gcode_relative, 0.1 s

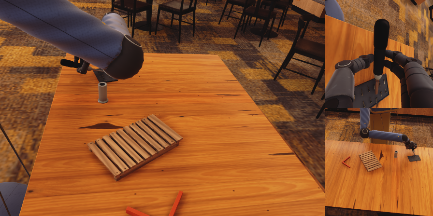R 563 247 70, -28 57 -77, 27 82 51, 22, tips 0 -22 175, 15 23 177, -15 22 177. Base. Camera 274 -962 708, 46 67 -58, 86 -50 10

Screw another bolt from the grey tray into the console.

G91 G1 X2.2 Y-0.2 Z0.2 A0.0 B0.0 C0.0 S7.5
